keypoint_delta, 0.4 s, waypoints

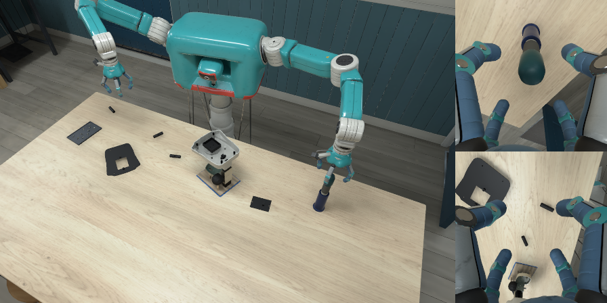R -481 779 1089, 0 100 0, 95 0 32, 71, tips 0 -42 123, 42 0 123, 0 42 123, -43 0 123. L 363 851 670, 0 100 0, -80 -1 60, 83, tips 0 49 123, 48 0 123, 0 -48 123, -49 0 123. Base. Camera 1079, -1 74 67, 100 1 0

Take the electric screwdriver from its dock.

R500500500496500499504500502t500499500i501500500m500500500r500500500 L500580499495501502502501497t500500500i501500500m500499500r500500500 B500500500
